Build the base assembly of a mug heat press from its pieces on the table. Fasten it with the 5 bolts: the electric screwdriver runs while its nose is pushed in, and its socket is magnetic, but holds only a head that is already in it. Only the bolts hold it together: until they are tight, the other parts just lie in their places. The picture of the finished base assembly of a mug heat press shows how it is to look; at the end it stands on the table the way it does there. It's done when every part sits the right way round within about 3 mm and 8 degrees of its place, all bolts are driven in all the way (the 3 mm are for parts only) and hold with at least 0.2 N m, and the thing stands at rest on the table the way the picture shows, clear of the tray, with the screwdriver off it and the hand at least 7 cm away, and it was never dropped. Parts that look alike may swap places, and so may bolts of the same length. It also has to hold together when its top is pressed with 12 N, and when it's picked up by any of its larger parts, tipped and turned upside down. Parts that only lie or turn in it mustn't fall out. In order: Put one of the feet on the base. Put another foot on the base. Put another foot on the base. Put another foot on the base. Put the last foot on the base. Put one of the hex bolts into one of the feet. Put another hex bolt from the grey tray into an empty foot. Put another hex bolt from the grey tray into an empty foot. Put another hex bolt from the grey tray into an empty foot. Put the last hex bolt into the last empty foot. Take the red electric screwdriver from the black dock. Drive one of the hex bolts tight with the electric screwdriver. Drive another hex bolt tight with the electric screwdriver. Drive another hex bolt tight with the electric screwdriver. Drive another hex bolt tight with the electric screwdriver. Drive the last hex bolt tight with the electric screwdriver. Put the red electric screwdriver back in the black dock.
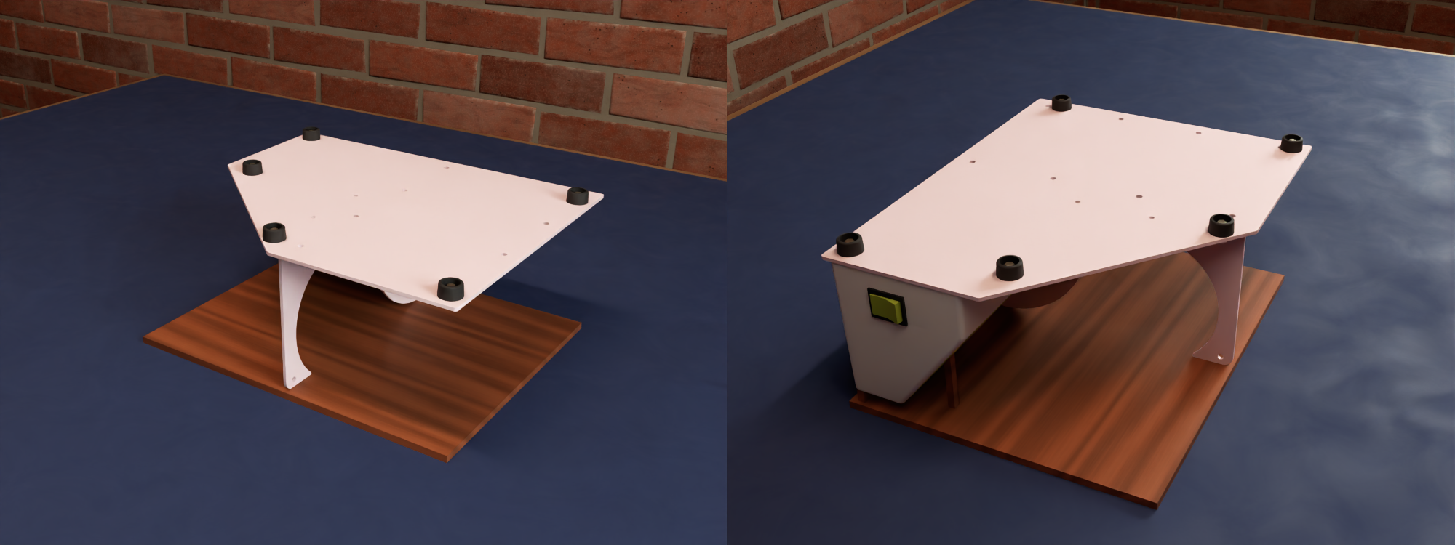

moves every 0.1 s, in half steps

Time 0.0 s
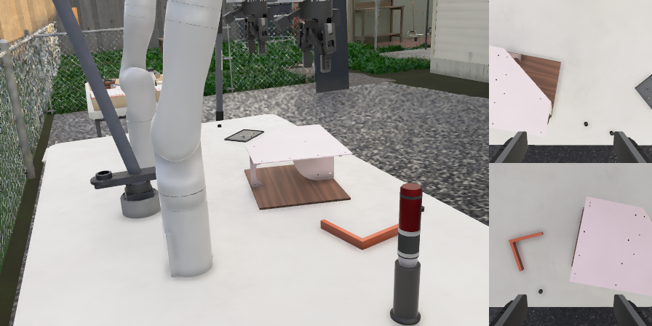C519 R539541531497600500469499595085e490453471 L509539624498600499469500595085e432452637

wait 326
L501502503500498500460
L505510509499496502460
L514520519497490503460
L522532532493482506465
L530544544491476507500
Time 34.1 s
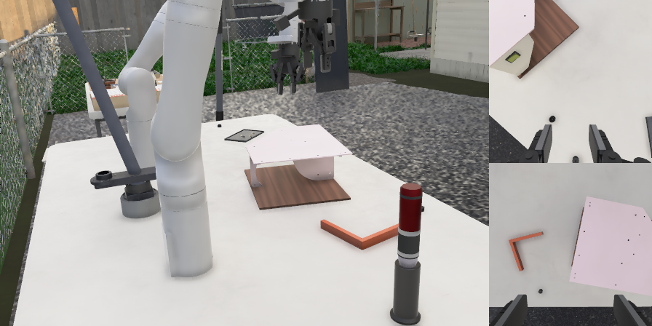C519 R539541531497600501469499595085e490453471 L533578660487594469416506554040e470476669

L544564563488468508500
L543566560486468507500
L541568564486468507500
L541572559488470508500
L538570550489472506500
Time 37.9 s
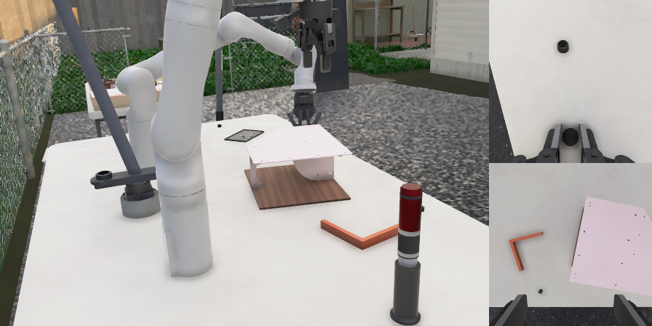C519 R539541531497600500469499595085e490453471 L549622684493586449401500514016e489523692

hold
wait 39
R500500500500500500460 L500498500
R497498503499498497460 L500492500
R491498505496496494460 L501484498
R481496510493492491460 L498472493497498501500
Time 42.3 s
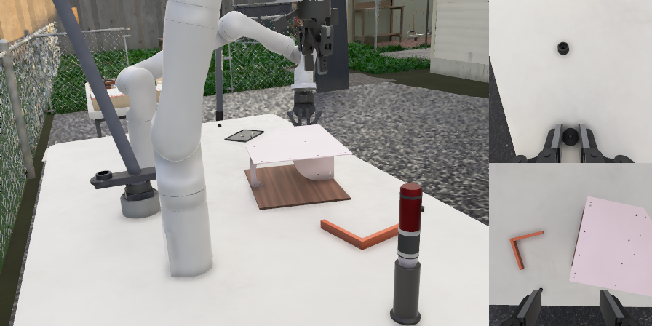C519 R538541532499600499467500594051e489453471 L549621684493586449401500514016e489521692

R477496510490490487480 L493460480494498504500
R470494516487488484500 L488452461491498507500
R469494518486486481500 L485448445487496512500
R467494519487484480500 L479448427481496516500
R467494519489486478500 L476446419478496517500
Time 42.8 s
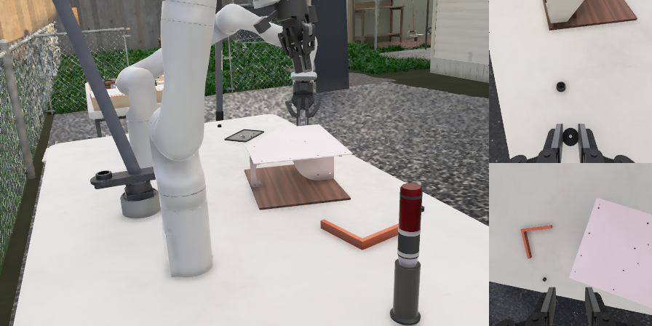C519 R530539536514598489458516589032e485452474 L545608672488579440401493511016e488515690

R467494519491486479500 L474446414477496519500
R468494515492484477500 L474446414479494522500
R470496516494484476500 L472448414479494522500
R469496518496484477500 L472444414479494522500
R469498518496484477500 L469444415478494523500e502482484
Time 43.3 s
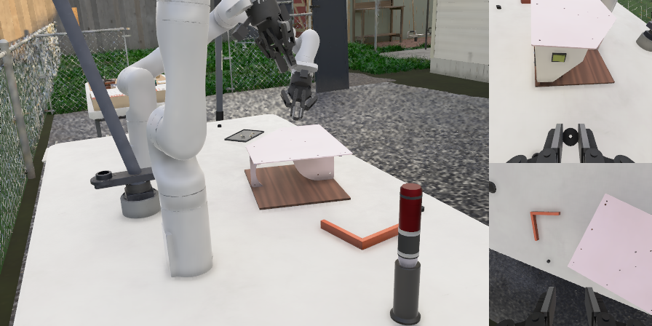C519 R523538540533593486451530582032e479451475 L538595651479565427403478508016e487510687

R467494517499484476500 L467444414477494525500
R469496518501484477500 L469442417480494524500
R469496518503484477500 L468440418479496526500
R471498519504484478500 L469440421481496527500
R469496518506484479500 L469444421480496529500
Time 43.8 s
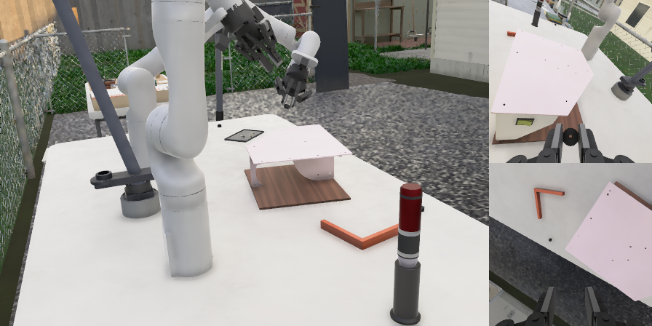C519 R514538545556583493447542574032e475450475 L529578626470542415411456510016e487504683

R472498517508484480500 L470442419482496529500
R472498517509484478500 L470442419482496529500
R474498518511484478500 L470440419482496529500
R471498519512482481500 L468440423483496532500
R472498517512482481500 L467438425483496532500
